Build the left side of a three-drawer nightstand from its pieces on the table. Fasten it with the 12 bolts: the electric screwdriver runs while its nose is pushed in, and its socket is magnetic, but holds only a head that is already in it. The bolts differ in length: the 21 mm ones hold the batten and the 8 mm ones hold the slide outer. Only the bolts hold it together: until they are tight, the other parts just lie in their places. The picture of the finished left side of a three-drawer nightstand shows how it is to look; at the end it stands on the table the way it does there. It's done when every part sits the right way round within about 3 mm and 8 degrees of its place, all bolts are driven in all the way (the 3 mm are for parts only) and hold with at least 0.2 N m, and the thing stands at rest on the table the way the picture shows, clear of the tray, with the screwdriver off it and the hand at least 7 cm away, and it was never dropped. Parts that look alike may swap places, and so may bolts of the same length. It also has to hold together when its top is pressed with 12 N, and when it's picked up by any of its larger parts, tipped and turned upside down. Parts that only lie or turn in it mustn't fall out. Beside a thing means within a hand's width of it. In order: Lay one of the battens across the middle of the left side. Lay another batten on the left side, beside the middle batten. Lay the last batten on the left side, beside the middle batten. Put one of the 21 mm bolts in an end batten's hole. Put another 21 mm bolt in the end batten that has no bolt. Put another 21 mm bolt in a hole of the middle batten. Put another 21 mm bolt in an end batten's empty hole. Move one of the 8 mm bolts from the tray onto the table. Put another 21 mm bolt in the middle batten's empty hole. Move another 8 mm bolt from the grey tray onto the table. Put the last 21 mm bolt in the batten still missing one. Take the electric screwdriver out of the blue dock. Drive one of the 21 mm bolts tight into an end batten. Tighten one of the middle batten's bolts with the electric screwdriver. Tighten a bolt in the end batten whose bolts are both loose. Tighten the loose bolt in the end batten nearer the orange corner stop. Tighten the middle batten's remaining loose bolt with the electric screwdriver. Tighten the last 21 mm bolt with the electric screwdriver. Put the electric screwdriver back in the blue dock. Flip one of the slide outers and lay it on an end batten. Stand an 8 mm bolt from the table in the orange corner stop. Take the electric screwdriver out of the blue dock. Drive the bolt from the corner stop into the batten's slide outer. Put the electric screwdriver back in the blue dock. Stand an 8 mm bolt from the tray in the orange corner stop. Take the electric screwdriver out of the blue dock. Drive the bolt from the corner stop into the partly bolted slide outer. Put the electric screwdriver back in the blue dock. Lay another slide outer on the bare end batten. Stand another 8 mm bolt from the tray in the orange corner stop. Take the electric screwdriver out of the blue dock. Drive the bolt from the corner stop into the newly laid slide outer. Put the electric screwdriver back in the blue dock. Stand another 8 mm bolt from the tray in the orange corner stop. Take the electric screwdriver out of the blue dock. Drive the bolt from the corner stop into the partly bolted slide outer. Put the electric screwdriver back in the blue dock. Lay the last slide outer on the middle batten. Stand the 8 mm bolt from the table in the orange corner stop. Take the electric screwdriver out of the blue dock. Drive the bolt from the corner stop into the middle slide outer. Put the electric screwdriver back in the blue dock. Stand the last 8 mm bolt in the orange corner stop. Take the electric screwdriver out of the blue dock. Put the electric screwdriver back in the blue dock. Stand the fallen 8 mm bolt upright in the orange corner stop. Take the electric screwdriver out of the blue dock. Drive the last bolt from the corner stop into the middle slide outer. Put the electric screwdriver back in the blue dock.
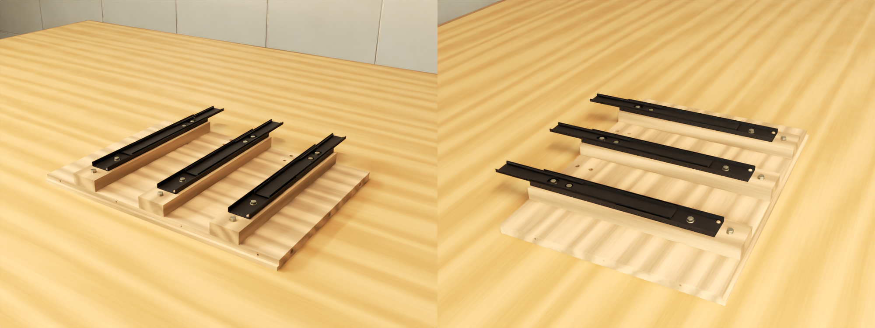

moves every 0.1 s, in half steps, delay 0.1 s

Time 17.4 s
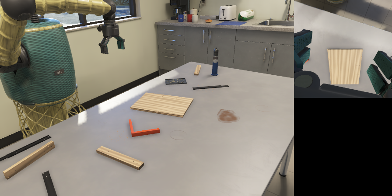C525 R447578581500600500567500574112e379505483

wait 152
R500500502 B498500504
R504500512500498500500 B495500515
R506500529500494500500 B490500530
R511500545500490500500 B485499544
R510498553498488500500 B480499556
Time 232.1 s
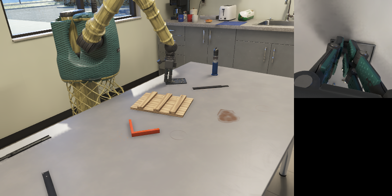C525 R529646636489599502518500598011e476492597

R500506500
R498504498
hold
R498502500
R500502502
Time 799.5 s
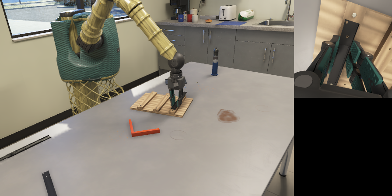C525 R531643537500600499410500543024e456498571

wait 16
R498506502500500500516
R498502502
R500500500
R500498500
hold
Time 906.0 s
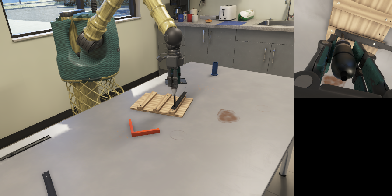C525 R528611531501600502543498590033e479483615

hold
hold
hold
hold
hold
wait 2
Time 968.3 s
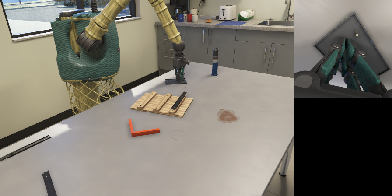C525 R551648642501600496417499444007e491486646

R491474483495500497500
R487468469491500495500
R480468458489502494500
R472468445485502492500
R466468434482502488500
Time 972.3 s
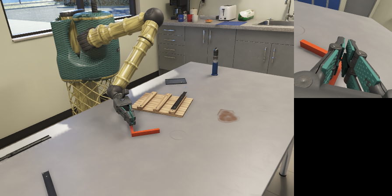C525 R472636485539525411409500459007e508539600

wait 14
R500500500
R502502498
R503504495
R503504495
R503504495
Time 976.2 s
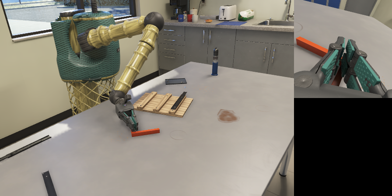C525 R475642481540524411409500459007e508544598

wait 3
R500500502
R500498502
R500496502
R500494502
hold
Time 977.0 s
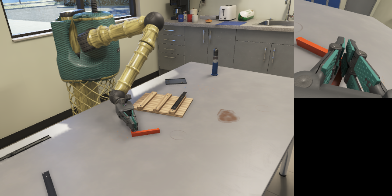C525 R475642481539525411409500459007e508544598

hold
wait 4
R498498500
R498498498
R498500498
R496500501
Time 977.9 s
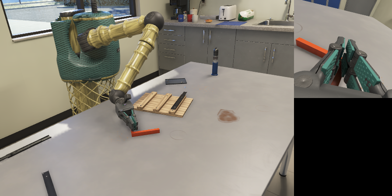C525 R474641481539525411409500459007e508544598

hold
hold
R498498500
R496498501
R496498501
R496498501
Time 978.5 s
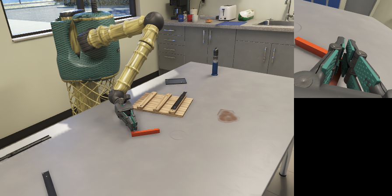C525 R473641481539525411409500459007e508544597

R496498501
R494498501
R500498502
hold
hold
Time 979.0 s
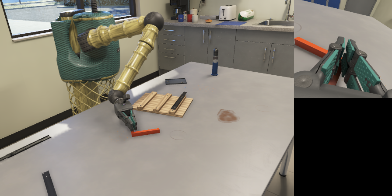C525 R473641481540524411409500459007e508544598

R500500500
hold
hold
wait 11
R502498500
hold
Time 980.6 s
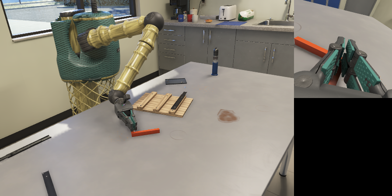C525 R474641481539525411409500459007e508544598

R502498498
hold
R500498498
R500498498
hold
R500498502
hold
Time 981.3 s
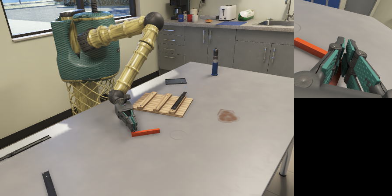C525 R474641480539525411409500459007e508544597

hold
R500500500
hold
hold
hold
R498498500
hold
hold
R500500500
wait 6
R500500500
hold
hold
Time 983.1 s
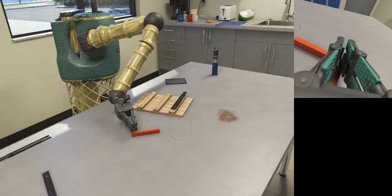C525 R474641480539525411409500459007e508545597

hold
R500500498
hold
R500498500
hold
hold
hold
hold
R500500500
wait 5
R502502498
hold
R500498500
hold
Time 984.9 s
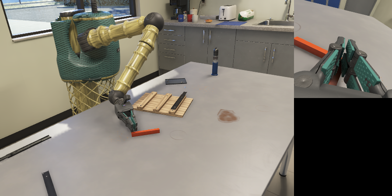C525 R474642480539525411409500459007e508545597

hold
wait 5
R500498498500500500503
hold
R502498500498500500505
hold
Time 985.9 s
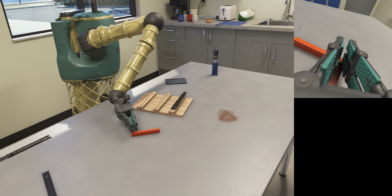C525 R474641480539525412409500459009e508545597

hold
hold
hold
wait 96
R500492502
R500484502
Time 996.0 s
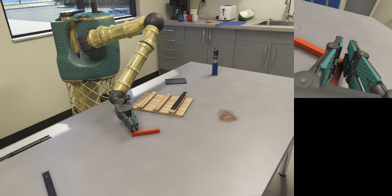C525 R474641480539524411409499459013e508545598

R501472506502500500500
R505460509504500501500
R510446515507498503500e494440527
R515436522507498503500
R525428533509498505500e490416554
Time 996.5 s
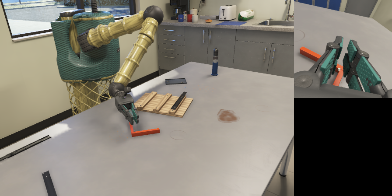C525 R475631482540528413409500458013e508536602

R537428543511496506503
R542432555513496506500
R543440562513496506505e479408580
R550444568513494506500
R557448571515494508504
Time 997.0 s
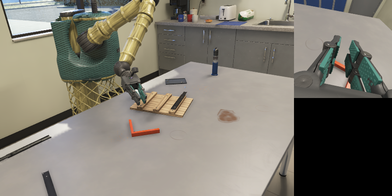C525 R487612498541541418411499455020e503508626

R562454578515496508500
R564462582515496508503e465428592
R566468581515494508500
R566470577515494508504
R567474575513494508500e449438564
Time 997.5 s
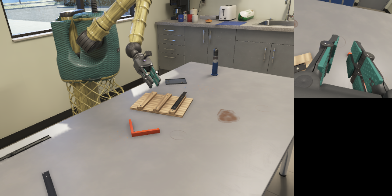C525 R505601520541554427413499451033e494490651

R570474577513494508503
R570476581515496508500
R571478585515496506504
R571480583515494506500
R570482579513494508503
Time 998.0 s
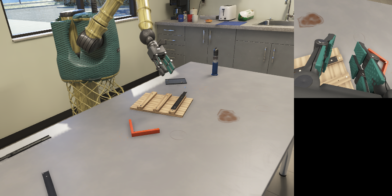C525 R524595543540566436415499447041e479475664

R568482577513494508500
R566484581515494508504
R567486583515494508500
R567490583515494508503
R565492584513494508500e460474461
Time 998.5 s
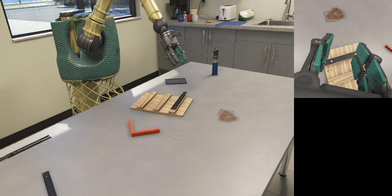C525 R542591565536576446418499443053e463464661

R563490584513494508504e468480462
R563488584515494508500
R562490582515494508503e485492456
R566494577515496508500
R572496580513496508504
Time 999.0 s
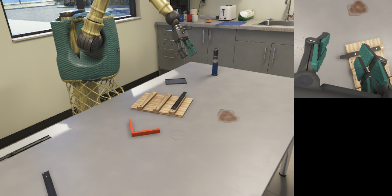C525 R557589585532584456420499440060e458461654

R572496580514494510500
R571496585514494510500
R569496583513494508503
R569498583513494508504e536524481
R569500583513494508500
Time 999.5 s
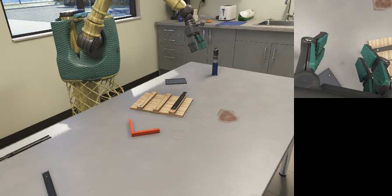C525 R578587611525591468424498435069e466466646

R567502587514496510500
R567502585514496510500
R569502585514494510500
R571506585514494510504e559548500
R571508585514494510500
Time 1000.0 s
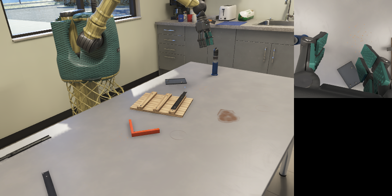C525 R597588634516597480427498432073e481477645

R569510585514494510497
R564508582514494512500
R559510574514494512500
R554510567514494510500
R545510556511494508500
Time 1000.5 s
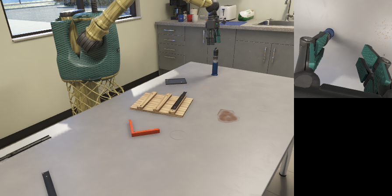C525 R613590654506599492430498428070e495491646

R531508544509496509500
R521510531507498507500
R513510520507498503500
R508506511
hold
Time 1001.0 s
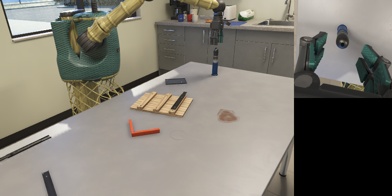C525 R620592664500600499433499426070e505504648

R500498500500500500500
hold
hold
R498500500
hold
hold
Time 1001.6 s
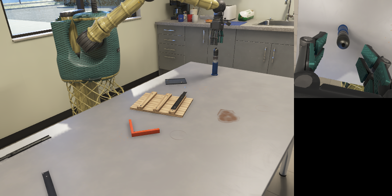C525 R620592664500600499433499426070e505504648

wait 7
R500500500
R500506500
R498516500
R500530502
R502542502
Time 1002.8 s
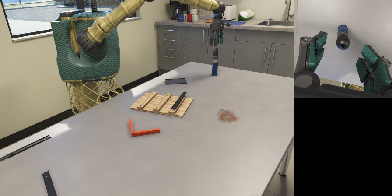C525 R620596664500600499433499426070e505505648

R502552502
R500556500500500500491
R500558498
R498554498500500500488
R498548500e509516505
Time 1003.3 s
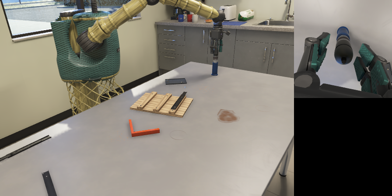C525 R620611664499600499433499426055e509511647

R500536500
R498522502
R498512500
hold
hold
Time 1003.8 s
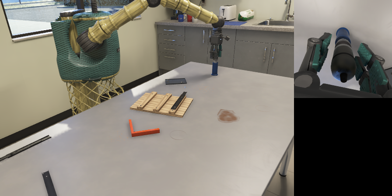C525 R620617664499600499433499426056e510513648

hold
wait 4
R498500500500500500488
hold
hold
hold
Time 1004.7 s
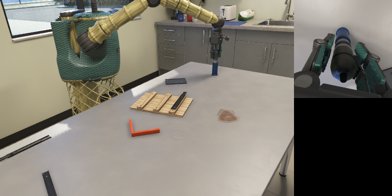C525 R620617664499600499433499426044e510513648

R500500500500500500460
R500500500500500500460
R500500500500500500490
R500500500500500500490
R500500500500500500490
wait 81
R500496500
R500492500
R500484500
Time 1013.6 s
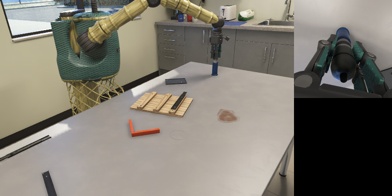C525 R620617664499600500433499426033e510513648

R498474500
R498462500
R498452498
R498440498500502500500
R498434498500504500500
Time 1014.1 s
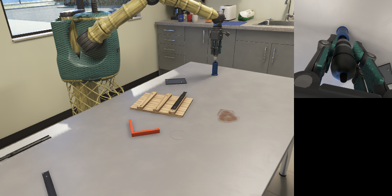C525 R619606663500600499432499426033e507508647

R493432493500512500500
R488436486500520500500
R480444477500530500500
R472452464498540500500
R461464451498550502500
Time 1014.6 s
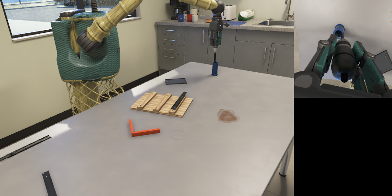C525 R615591658500600500417500444033e500498647

R452474444500556502500
R444482433500560500500e455448498
R438486424500564500500
R436486418500564500500
R435488412498562502500
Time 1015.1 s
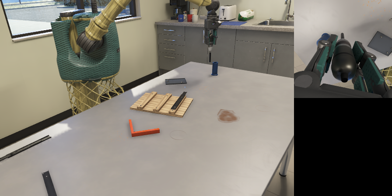C525 R600586639500600500400500499033e488484644

R433492413498560502500
R433494415498558502500
R433494417500558500500e465468499
R433496417500556500500
R432498419498556502500
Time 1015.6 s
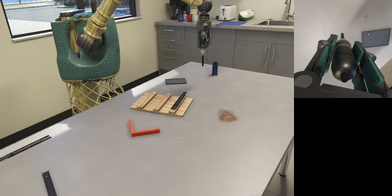C525 R583585617500600500413500549033e479476642

R432498419498556502500
R434494419498556500500
R436492420500554500500
R434494421500554502500e482486503
R432502421500554502500
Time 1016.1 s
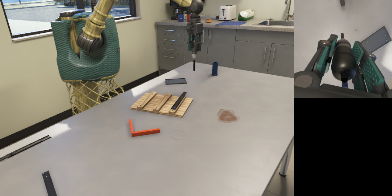C525 R563585592500600501454499589033e470469640

R434504421498554500500
R434500419498554500500
R433500417498554502500
R431500417500554502500e499500492
R431498417500554500500
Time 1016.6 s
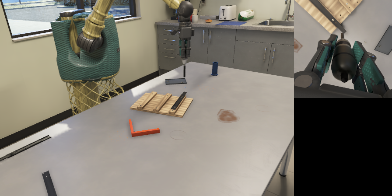C525 R545586569500600501505499600033e467468638

R431498415498554500500
R429502415498554502500
R432506419500554502500
R436508420498554500500e511514478
R436508418498554500500
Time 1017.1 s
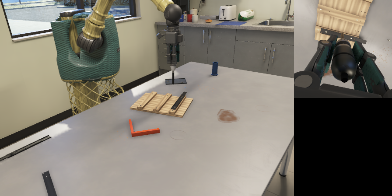C525 R526587546500600501555499584033e467469631

R436506418498554502500
R433506417500554502500
R435506414500554500500e517522461
R435506414498556500500
R437508414498556500500
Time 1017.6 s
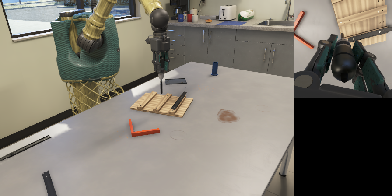C525 R510589525500600501587499549033e469473623

R437510414498556500500
R433514417498558500500
R430520421500558502500
R432524423500560500500e518544445
R434528423498560500500
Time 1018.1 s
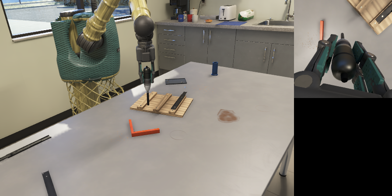C525 R490595499500600501599500489033e474484605

R437532428498562502500
R440534432498562500500
R449534441498558500500
R458534449498552500500
R468530460498544500500
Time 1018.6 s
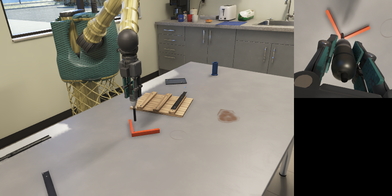C525 R476604482500600501581501441033e476495592

R475524467500536500500
R485518480500526500500e509530478
R492514489498516500500
R497506496498508500500
hold
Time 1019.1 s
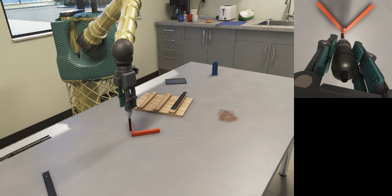C525 R471611475500600501563501422033e478504585

hold
hold
hold
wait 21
R501496504
R503496506
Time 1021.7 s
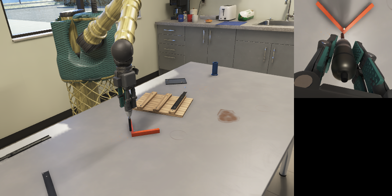C525 R471611475500600501563501422033e478504585

R505496507
R507496509
R510498511498500498500
R509500509
R507498509
